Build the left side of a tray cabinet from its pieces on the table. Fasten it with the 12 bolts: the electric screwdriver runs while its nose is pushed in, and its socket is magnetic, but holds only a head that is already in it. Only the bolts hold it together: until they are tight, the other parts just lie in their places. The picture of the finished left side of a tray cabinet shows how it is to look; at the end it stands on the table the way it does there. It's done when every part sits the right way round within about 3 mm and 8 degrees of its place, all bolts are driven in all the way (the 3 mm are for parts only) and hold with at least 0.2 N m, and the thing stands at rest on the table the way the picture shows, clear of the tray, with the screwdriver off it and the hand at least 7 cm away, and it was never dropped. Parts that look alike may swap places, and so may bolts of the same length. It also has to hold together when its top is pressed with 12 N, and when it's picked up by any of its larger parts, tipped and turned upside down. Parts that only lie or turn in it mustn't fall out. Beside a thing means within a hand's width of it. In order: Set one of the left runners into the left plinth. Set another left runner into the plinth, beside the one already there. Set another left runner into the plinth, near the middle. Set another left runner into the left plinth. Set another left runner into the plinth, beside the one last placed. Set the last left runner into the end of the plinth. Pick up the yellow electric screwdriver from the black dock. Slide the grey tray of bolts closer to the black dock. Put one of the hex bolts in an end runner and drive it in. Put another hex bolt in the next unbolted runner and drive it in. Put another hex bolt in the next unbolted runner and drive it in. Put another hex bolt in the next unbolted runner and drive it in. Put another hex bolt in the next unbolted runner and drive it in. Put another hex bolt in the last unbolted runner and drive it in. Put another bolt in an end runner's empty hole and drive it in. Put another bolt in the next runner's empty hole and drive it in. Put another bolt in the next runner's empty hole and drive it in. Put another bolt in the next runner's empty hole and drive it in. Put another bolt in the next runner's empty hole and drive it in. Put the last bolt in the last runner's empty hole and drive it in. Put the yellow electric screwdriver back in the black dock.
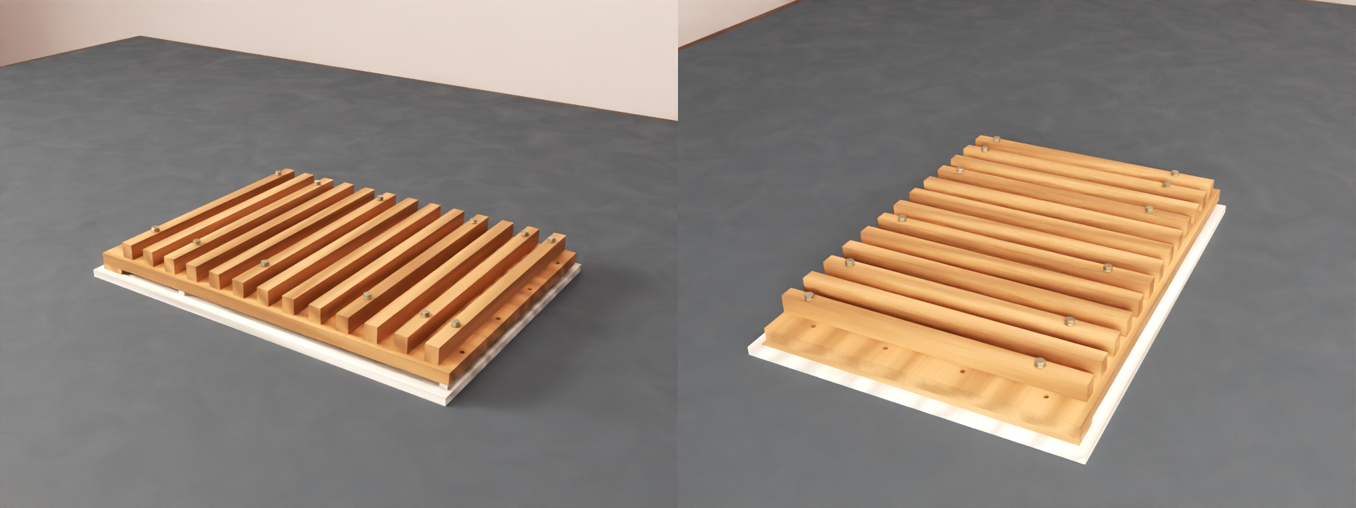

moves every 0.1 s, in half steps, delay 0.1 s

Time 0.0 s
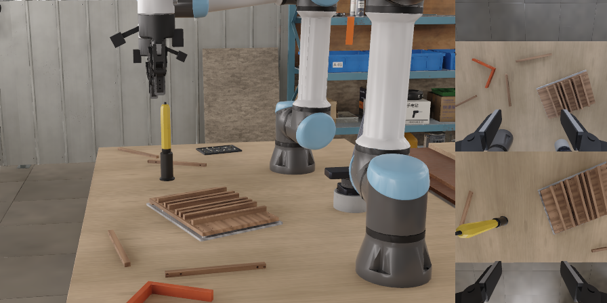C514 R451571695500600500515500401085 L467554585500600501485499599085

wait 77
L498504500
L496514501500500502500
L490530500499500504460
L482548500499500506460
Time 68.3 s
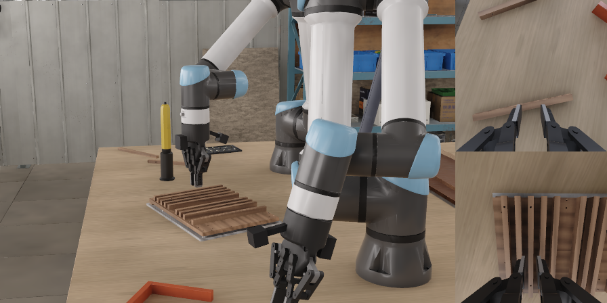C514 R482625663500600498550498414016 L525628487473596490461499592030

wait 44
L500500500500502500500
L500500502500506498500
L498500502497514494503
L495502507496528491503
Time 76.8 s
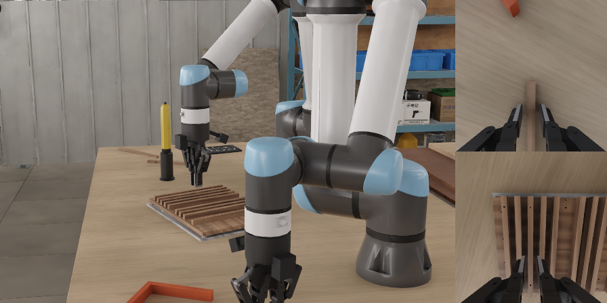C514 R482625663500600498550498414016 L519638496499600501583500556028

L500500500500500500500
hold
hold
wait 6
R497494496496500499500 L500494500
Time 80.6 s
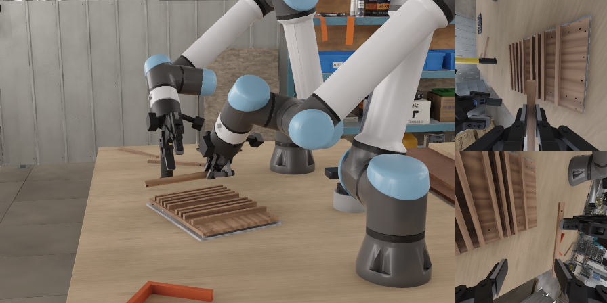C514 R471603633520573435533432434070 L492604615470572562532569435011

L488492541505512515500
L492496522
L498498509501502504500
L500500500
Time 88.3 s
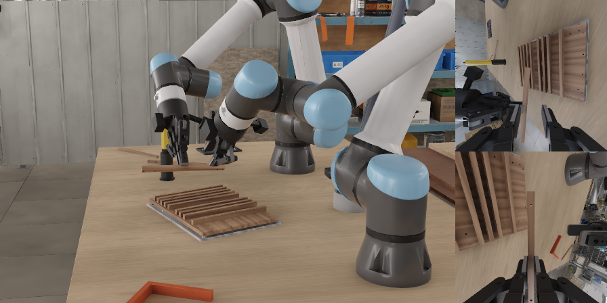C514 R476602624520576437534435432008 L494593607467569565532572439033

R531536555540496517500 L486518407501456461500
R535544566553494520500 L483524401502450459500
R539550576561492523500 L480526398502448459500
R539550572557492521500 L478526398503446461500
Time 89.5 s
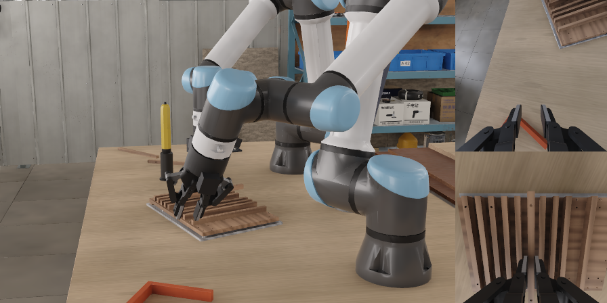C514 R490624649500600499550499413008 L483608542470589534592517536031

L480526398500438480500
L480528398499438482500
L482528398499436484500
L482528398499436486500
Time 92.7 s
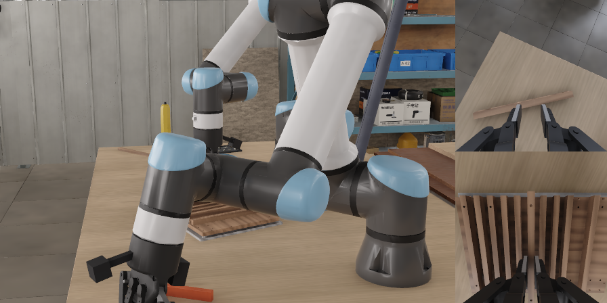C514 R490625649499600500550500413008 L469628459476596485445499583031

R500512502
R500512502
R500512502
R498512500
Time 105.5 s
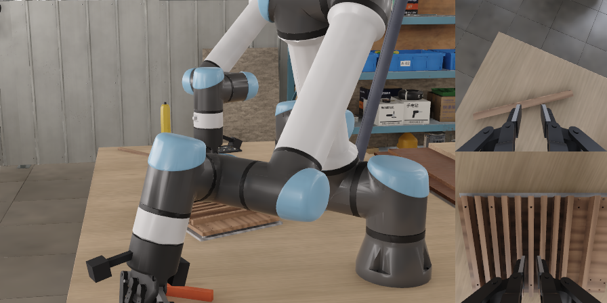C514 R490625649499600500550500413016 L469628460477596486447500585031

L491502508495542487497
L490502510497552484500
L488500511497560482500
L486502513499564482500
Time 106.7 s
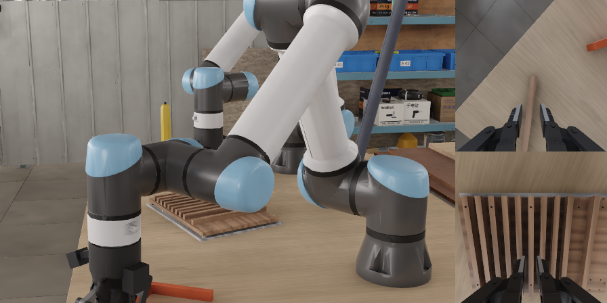C514 R490625649499600500550500413016 L461631466497600499563502577028

L498510502502508498500
L498504500
hold
hold
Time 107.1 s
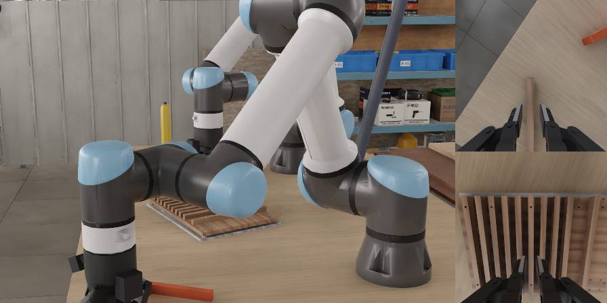C514 R490625649499600500550500413016 L460633466500600501570500572028

hold
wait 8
L500504500
L500510500
L500518498500500502500
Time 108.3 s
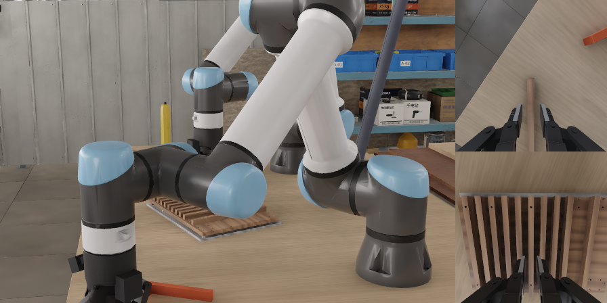C514 R490625649499600500550500413016 L460634466500600501570500572028

L502524498
L502522500
L500516502
hold
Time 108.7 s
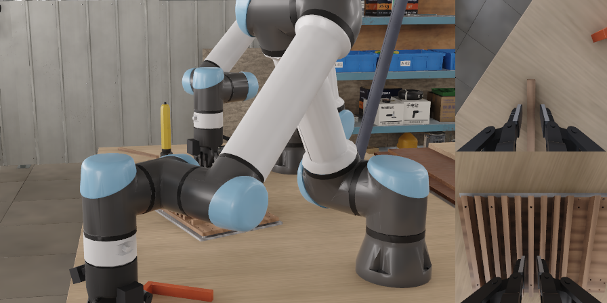C514 R490625649499600500550500413016 L460638466499600501570500572028

L500502500
hold
hold
L500500500500500500472
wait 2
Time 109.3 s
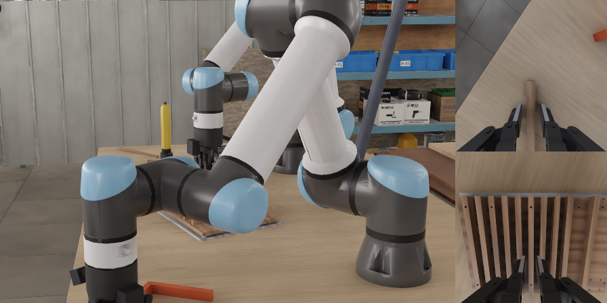C514 R490625649499600500550500413016 L460639466499600501570500572028

hold
hold
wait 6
R499498496500494500500 L500494500
R496494489498488500540 L498486500
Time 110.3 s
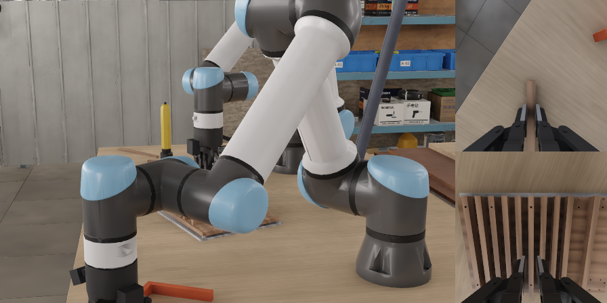C514 R490625649499600500550500413016 L460639466499600501570500572011

R491484475492476500540 L498474502
R486476462487462498540 L499462506502500500500
R482472451484450501516 L496454519506496497500
R478468441480442504500 L493450536509490496500
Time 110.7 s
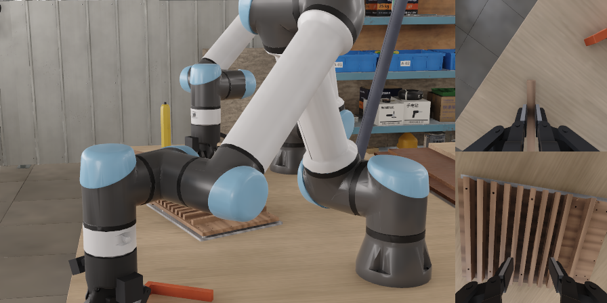C514 R488622643500600495565496424062 L460633467498600501570500572011

R477464435478436504500 L493450556515486493500
R477462435477434507500 L493456577521482492500
R477462435476436511500 L493464591524480489500
R477462433476436513500 L491464600526478487500
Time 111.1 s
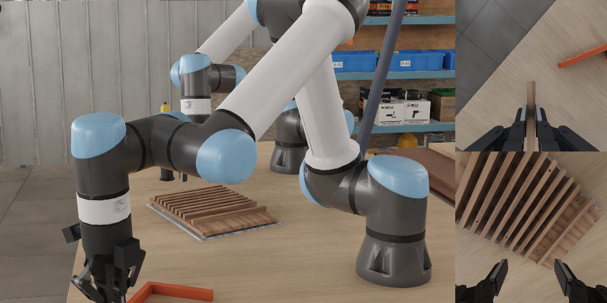C514 R484614630502598480593491463070 L459623479502599511562490578011

R477462433476436515500 L491464600526476485500
R477458433475436517500 L488460604525476483500
R477456435474438521500 L485462603527476482500
R475460436472440524500 L487464600527478482500
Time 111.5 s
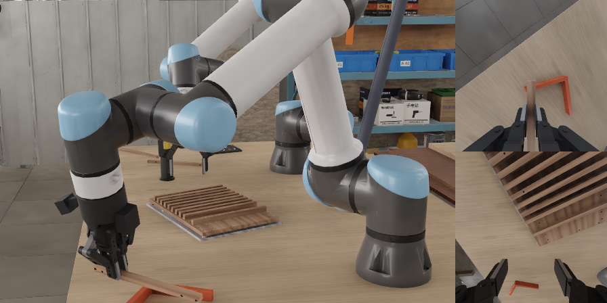C514 R478605616504594465599500512070 L457615500509595529546470584011

R475462434472440524500 L489464602527478481500
R475464434472442526500 L487460600524478479500
R475462434473444530500 L487462600524478479500
R475462434472444534500 L487466602526480479500
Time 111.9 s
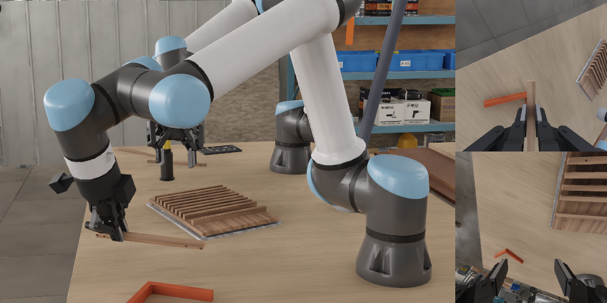C514 R473597601507587450582523552070 L454606522515587547526451583011

R475462436472446534500 L487470598526480477500
R475466436472448534500 L487468600524480475500
R480476441475460529500 L489468588520484478500
R487488443479468527500 L491472579519486480500
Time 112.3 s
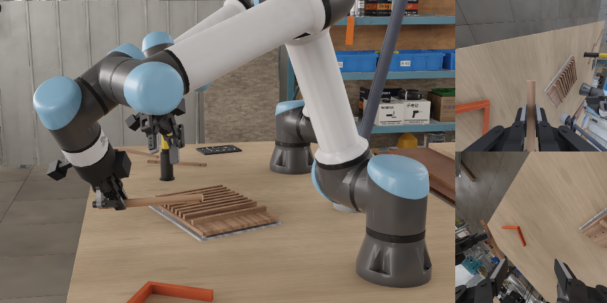C514 R468588587509578438546552572070 L451599544521575563504435576011

R495502452485480517500 L493480558515490485500
R499514464492490510500 L496486542512492489500
R501520475496496503500 L498492521
R503516485 L499498506504498497500
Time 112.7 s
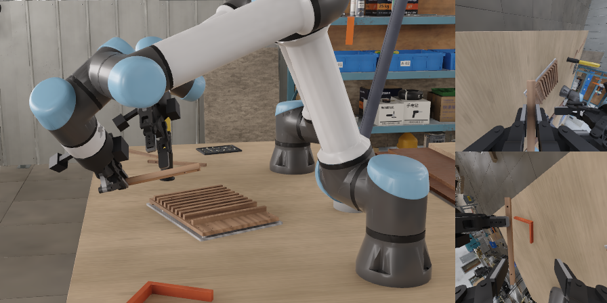C514 R466588576510572432524565572070 L450594558524565572490428569011

R500510492
L500500500
hold
hold
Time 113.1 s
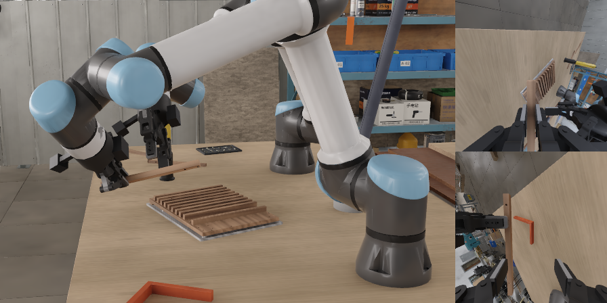C514 R466590574511572431524565572070 L450594558524564573489427567011

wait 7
R500500500500500500460
R499498496500500500460
R495496487500500500460
R493492475500500500474
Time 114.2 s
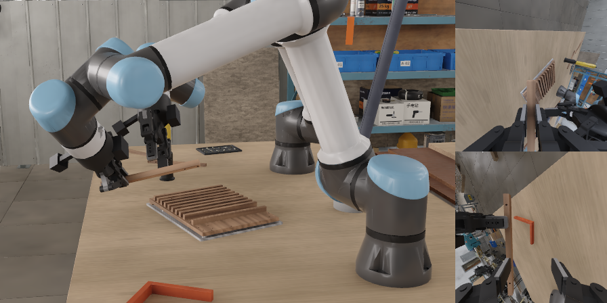C514 R466590574511572431524565572047 L450594559524564573489427567011

R490488467
R489486463500502500500
R489488463
R492496469
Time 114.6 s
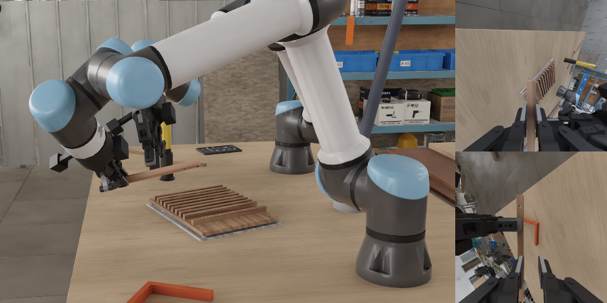C514 R464588567510572431525565572022 L450594559524564573489427568011

R496504478500500500500
R499508486
R500508490
R501506496
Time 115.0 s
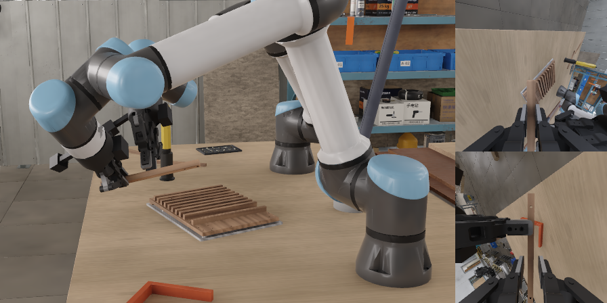C514 R463588562511572432525565572022 L450594559524564573489427567011

hold
hold
hold
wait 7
R500500500500500500478
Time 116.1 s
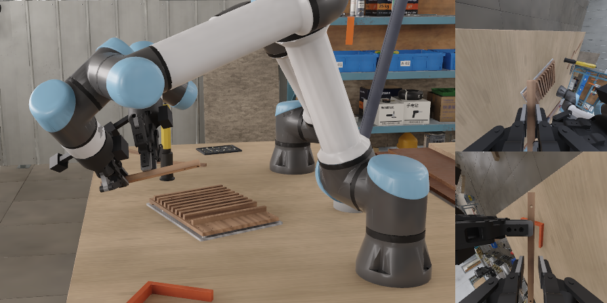C514 R463589561510572432525565572022 L450594559524564573489427567011

hold
hold
hold
hold
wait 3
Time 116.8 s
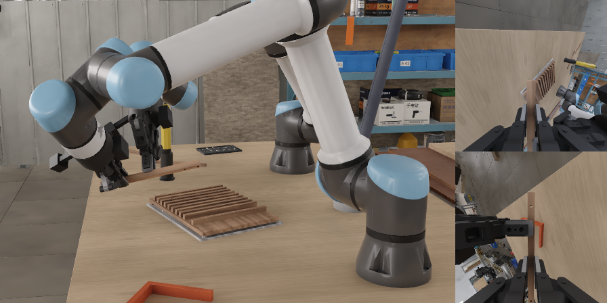C514 R463589561510572432525565572008 L450594559524564573489427567011

hold
hold
hold
L500500500500500500517
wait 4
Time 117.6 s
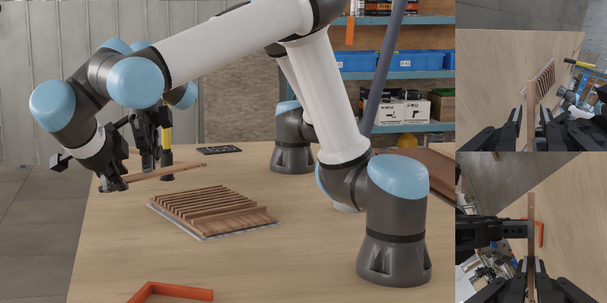C514 R463589561510572432525565572008 L450594559524564573489427567028

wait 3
L498498498
L497496494
L495488487
L491478477
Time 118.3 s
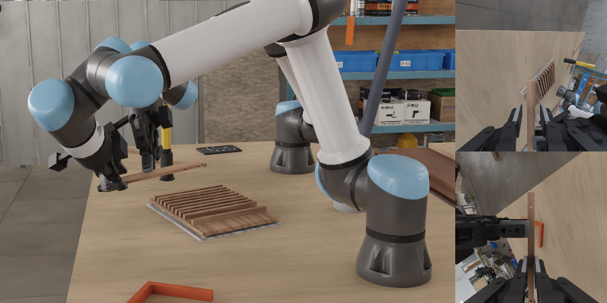C514 R463589561510572432525565572008 L449593558524564573489427567028

R500500500500502498500 L491472465498500500500
R500502502502502498500 L495472452494500501500
R504504509505506495500 L503482444487500505505
R512508520508516488500 L521502443475500509500
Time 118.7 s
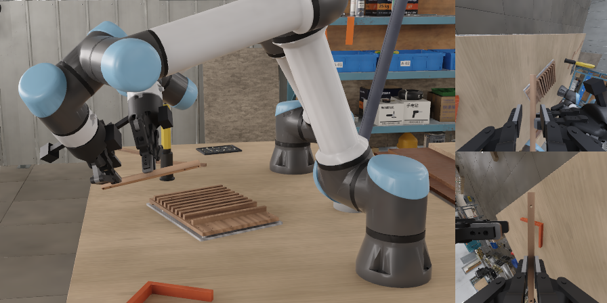C514 R463589562510573432527564572008 L448587549523567571490429570028

R521514533514526479500 L538522444462500512496
R527520546521536471500 L554542445450500516500
R532524557524544469500 L565556447443500519500
R535526563526550466500 L569560446439500520500
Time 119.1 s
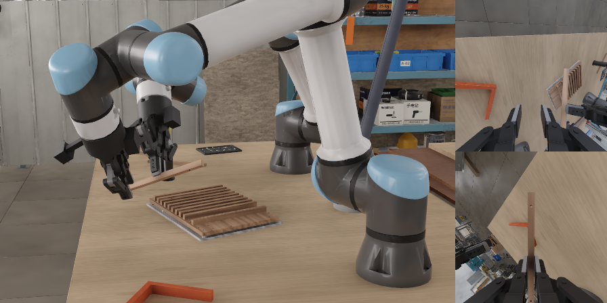C514 R468593570509578438553549569008 L457594536515586548496452587030

R535528564528552466500 L568554450441500520500
R537528566528554468500 L563546457448500516500
R539526564529556470500 L551536468458500512500
R539528562528558474500 L532526477469500510500
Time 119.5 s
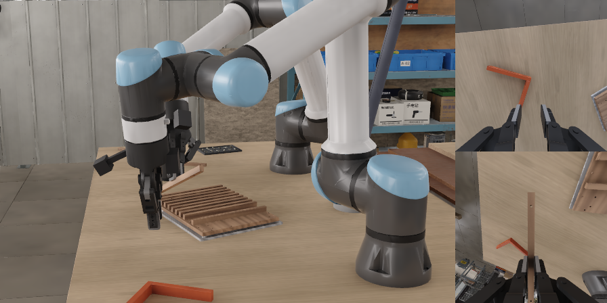C514 R476599584507587451586520547008 L471605526504599513499487599031

R539528564528560476500 L518516486481500506500
R537528566528560476500 L509508494490500502500
R537526564526560479500
R539528566527562482500
